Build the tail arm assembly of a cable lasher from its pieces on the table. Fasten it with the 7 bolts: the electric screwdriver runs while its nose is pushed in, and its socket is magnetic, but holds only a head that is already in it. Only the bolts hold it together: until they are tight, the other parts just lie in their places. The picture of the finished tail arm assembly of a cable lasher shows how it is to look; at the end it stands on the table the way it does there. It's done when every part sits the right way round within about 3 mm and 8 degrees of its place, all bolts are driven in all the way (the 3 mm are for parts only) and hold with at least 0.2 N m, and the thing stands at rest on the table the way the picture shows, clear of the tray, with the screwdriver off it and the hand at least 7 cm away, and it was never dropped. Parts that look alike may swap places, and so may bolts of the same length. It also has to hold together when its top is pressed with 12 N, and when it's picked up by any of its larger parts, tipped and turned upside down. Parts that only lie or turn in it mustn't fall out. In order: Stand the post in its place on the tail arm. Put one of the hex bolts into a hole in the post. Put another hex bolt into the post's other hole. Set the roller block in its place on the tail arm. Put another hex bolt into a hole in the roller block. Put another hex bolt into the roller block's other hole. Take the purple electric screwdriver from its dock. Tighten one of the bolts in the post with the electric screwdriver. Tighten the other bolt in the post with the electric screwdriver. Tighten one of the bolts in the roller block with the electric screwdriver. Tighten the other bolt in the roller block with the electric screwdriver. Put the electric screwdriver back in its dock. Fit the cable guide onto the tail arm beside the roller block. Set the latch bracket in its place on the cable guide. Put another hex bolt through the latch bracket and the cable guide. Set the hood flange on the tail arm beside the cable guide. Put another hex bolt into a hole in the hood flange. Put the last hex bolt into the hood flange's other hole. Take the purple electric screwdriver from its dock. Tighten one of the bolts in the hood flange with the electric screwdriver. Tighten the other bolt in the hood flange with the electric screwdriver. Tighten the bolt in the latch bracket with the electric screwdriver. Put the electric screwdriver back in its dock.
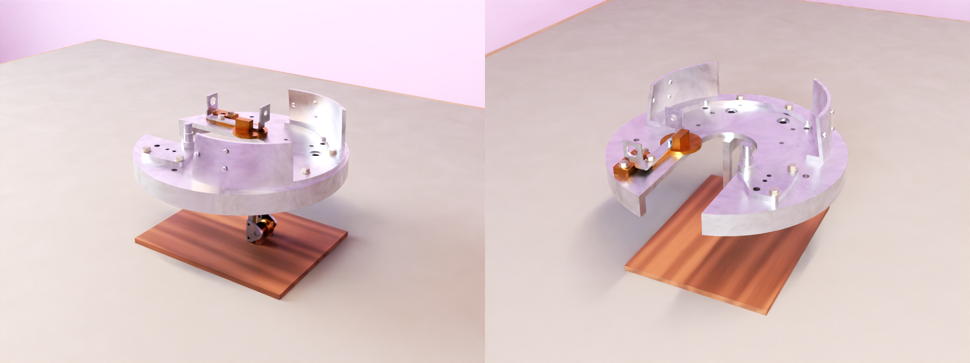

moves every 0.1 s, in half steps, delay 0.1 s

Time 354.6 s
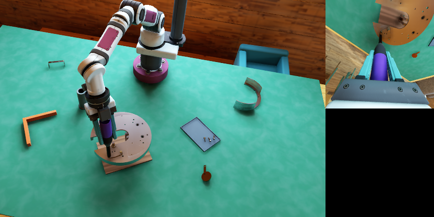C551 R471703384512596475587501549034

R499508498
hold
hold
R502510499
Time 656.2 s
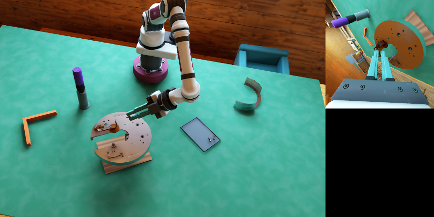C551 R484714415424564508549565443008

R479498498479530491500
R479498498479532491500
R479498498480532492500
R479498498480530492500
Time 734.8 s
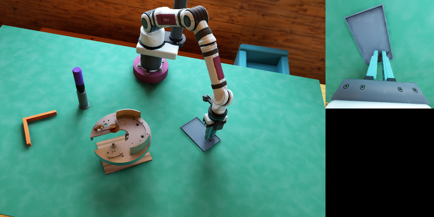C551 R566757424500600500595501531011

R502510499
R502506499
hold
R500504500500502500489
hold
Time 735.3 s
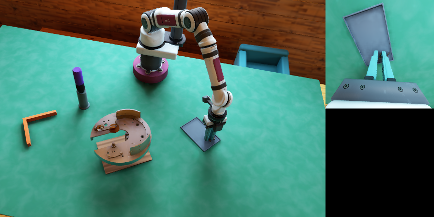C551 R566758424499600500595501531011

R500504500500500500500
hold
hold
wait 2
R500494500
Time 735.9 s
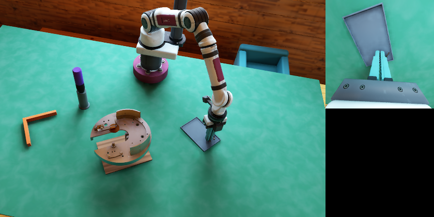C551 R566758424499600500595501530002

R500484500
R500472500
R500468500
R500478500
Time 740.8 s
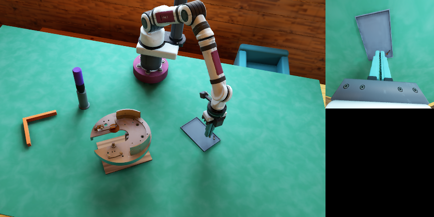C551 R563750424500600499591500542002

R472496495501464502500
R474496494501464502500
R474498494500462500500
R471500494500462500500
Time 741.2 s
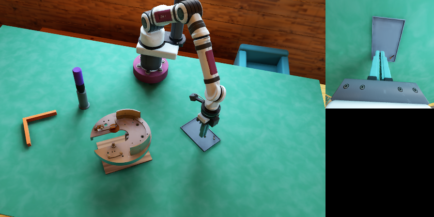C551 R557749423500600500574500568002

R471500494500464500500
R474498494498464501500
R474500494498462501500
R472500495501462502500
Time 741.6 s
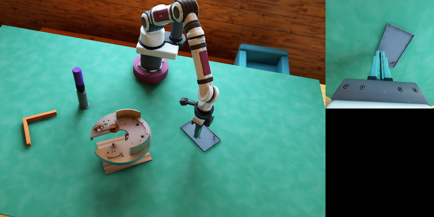C551 R551749422500600499552501585002

R472502495501464502500
R474502494500464500500
R475504496500462500500
R475502496498462501500
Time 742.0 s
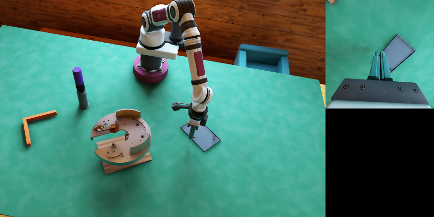C551 R545750421501600500527500596002

R475502496498462501500
R472504495500464500500
R472506495501464502500
R472506495501462502500
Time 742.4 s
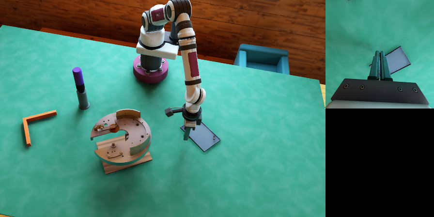C551 R540750421501600499502501600002

R475508496500464500500
R478512496498470501500
R485520496498478501500
R492526499500486500500
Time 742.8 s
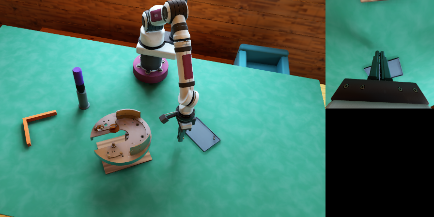C551 R534752420500600499476501597002

R496524498
R499518498500498500500
R500514500
R501512502
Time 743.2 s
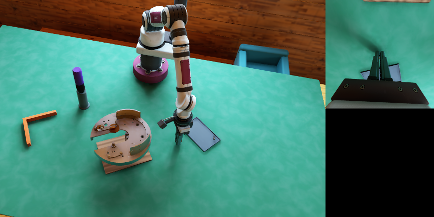C551 R533758420500600500470500595002

R500508500
hold
hold
hold
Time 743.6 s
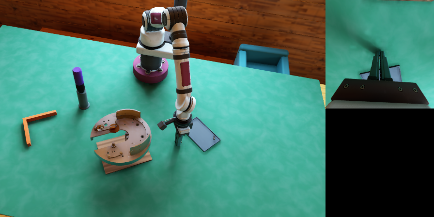C551 R533759420500600499470501595002

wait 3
R501500502500500500540
R500500500500500500540
R500500500500500500540
R500500500500500500531
hold
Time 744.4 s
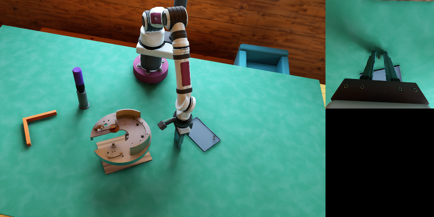C551 R533759420500600499470501595030

hold
R500498500
R500488500
R500476500
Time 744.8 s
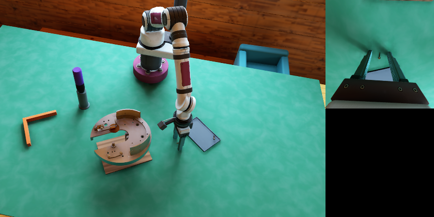C551 R533759420500600499470501595046

R500462500
R502454499
R502456499
R500464500
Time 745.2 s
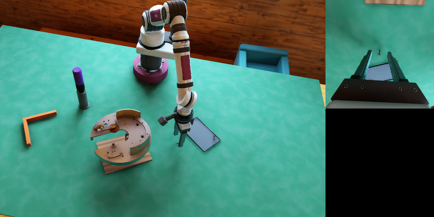C551 R533751420500600499470501595046

R500480500
hold
hold
hold
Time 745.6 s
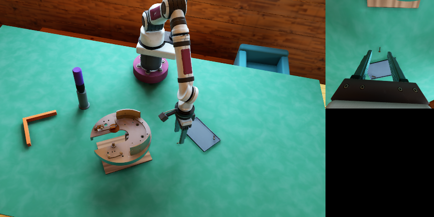C551 R533747420500600499470501595046

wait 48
R500498500500500503470
R501498502497500507500
R504500502496500515500
R507502503495500523500
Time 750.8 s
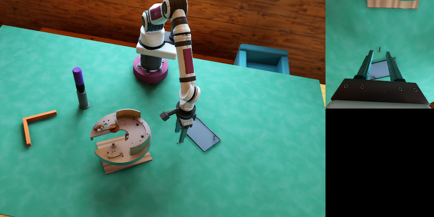C551 R534747420495600498470500595023

R508504501493500527500
R510506503492500530500
R510506503492500533500
R510506503491500536500
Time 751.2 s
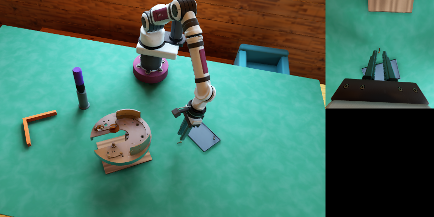C551 R535748421476597493470499595016

R510506503490500537500
R512508503488498535500
R512508503490498534500
R511508505490500534500
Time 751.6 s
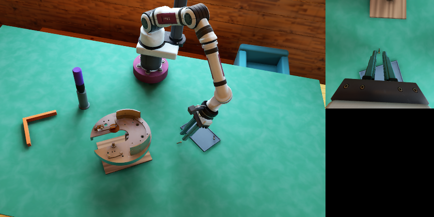C551 R538750421449585486470498595016

R512508503489500533500
R512508503487500534500
R511508502488500531500
R510508503491500526500
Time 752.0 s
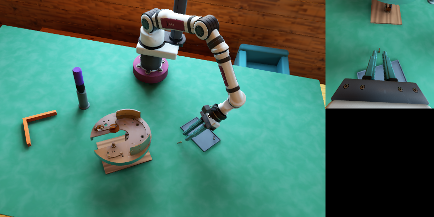C551 R540751422432570480471499596016

R507506503494500519500
R506506501495500513500
R503506500496498508500
hold
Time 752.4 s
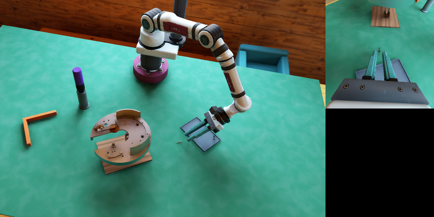C551 R542753423423559477471499596016

hold
hold
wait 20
R493506497
R483516493500498500500
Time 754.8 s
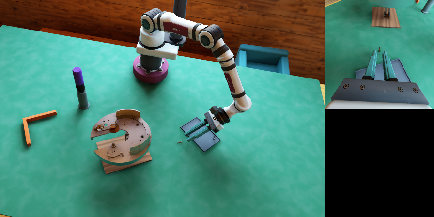C551 R542753422423559476470500595016

R476522490
R477520492500498500500
R481514494
R488508497
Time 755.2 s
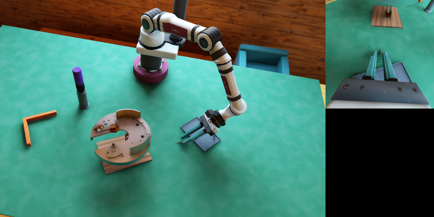C551 R537757421423559475469500595016

R492506499
R493506497
hold
R496504498500500500484
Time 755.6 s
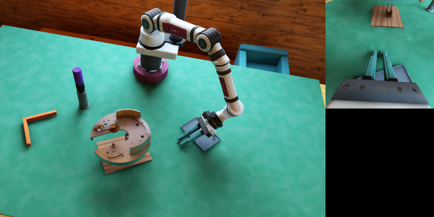C551 R535758420423559475469499595016

hold
hold
hold
hold
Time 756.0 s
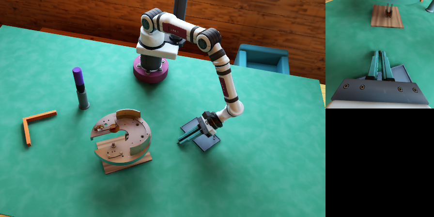C551 R535758420423559475469499595008

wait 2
R496498498
R496488498
R499476498
R500468500
R500474500
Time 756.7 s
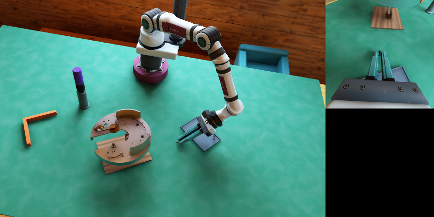C551 R535755420423559475469500595008

R500486500
hold
hold
hold
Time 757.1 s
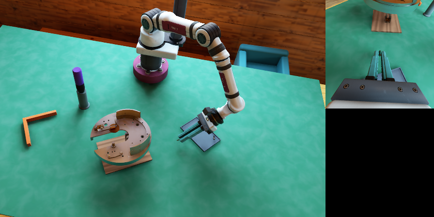C551 R535752420423559475469500595008

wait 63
R499496498502500499500
R496482498502500496500
R489468498505502489500
R482462498507502483500
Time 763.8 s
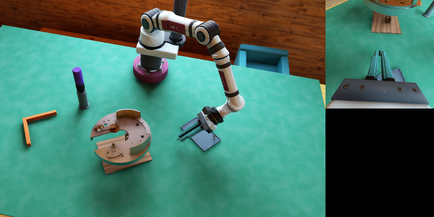C551 R534749420426563476469499595008

R476460497511504477500
R474462494513506471500
R470464492514506468500
R468466493513506466500
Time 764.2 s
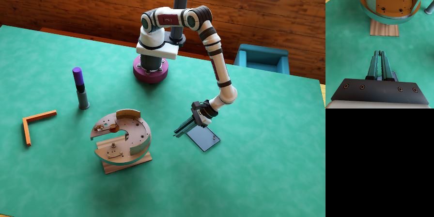C551 R528740418440578485472497596008

R469468495511504467500
R472470495511504467500
R471472494510504466500
R470472492510506466500
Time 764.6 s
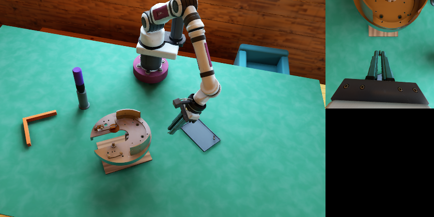C551 R523734417459591492474496596008

R471474494508506467500
R471474494508504467500
R471476494507504465500
R471476491507506465500
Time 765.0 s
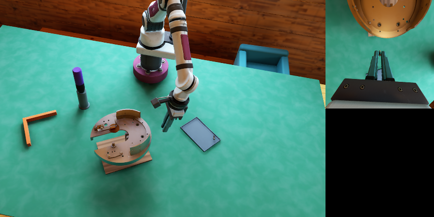C551 R516728416483599499476497597008

R471478491506506467500
R470480492506504467500
R470482492504504465500
R470484492504504465500
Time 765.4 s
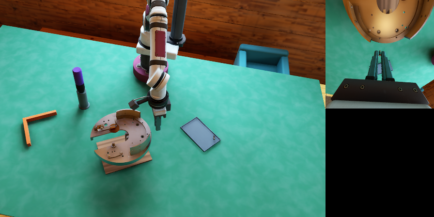C551 R510723414509600503479498598008

R470486492503504466500
R470490492503504466500
R471500491501504467500
R477514492499504474500
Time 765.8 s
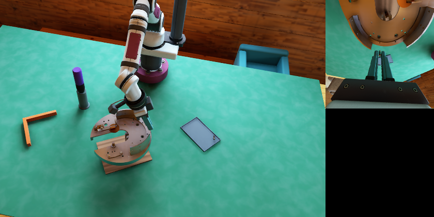C551 R503720412537593505482502598008

R484526494500502483500
R492528499
R497522500
R500512500
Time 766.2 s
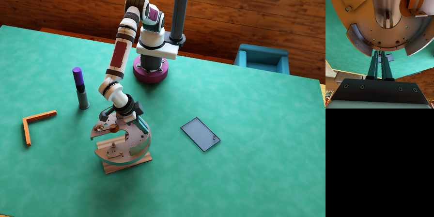C551 R501725411544590505483503599008

hold
R500500500500502500500
hold
hold
